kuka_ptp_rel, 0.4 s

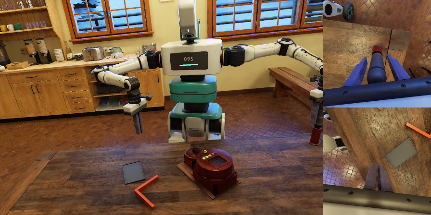R joints 79 55 -85 117 -97 90 -13, 400 -230 168, 0 0 -100, 96 -27 0, 7. L joints 86 126 -101 99 90 -75 3, 133 654 141, 1 0 -100, -52 86 0, 61. Torso joints 403. Base. Camera 1292 215 718, -87 -30 -40, -28 95 -10

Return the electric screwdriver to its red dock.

R: GRIP(8.7)
L: PTP_REL {A1 -1.90, A2 1.20, A3 7.33, A4 1.09, A5 1.96, A6 -5.56, A7 -0.13}
